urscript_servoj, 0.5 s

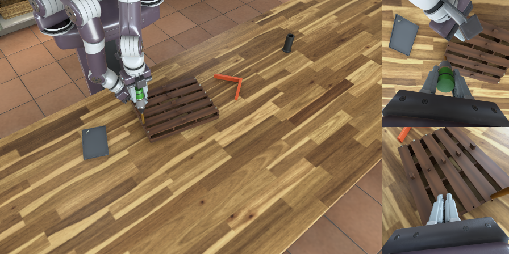R joints -17 31 79 81 140 50 -11, 318 6 61, 29 61 -74, 91 -42 1, 8. L joints -33 39 18 90 1 35 32, 413 -41 201, -3 1 -100, -1 100 1, 33. Torso joints 788. Base. Camera 1205 -315 1022, -54 34 -77, 52 85 1
servoj([-0.3012, 0.5493, 1.3738, 1.4119, 2.4425, 0.8802, -0.1973]) # right
rq_move(233) # right
servoj([-0.5722, 0.6814, 0.3091, 1.5765, 0.0209, 0.6093, 0.5600]) # left
rq_move(165) # left
set_torso([0.788])
set_base([0.000, 0.000, 0.0000])

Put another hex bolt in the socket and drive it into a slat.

servoj([-0.3056, 0.5580, 1.3720, 1.4049, 2.4432, 0.8767, -0.1931]) # right
rq_move(230) # right
servoj([-0.5635, 0.6844, 0.3149, 1.5785, 0.0382, 0.5942, 0.5365]) # left
rq_move(255) # left
set_base([0.000, 0.000, 0.0001])
